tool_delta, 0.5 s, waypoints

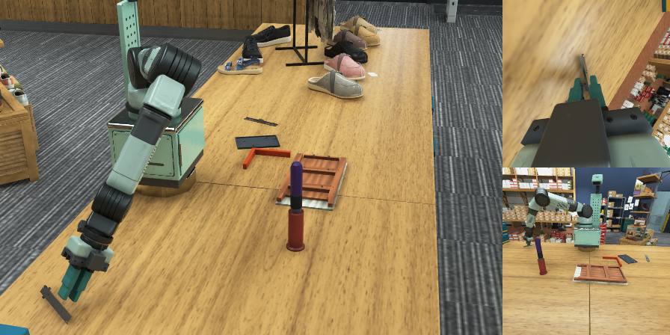R -411 858 1186, -45 82 -36, -64 -58 -51, 16. Camera 901, -1 43 90, 100 1 0

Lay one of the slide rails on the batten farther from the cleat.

R500499525500500499500
